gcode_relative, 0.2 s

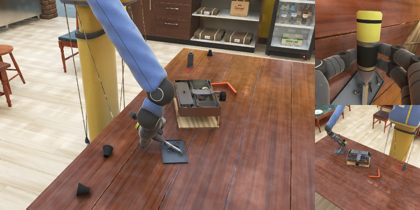R 502 -689 64, -22 67 -71, 31 74 60, 31, tips 0 -28 177, 15 26 178, -15 26 178. Base. Camera 870 -1639 757, -30 82 -48, 94 35 1

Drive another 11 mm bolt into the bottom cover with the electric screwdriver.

G91 G1 X5.8 Y0.0 Z-0.5 A0.0 B0.0 C-0.2 S16.0
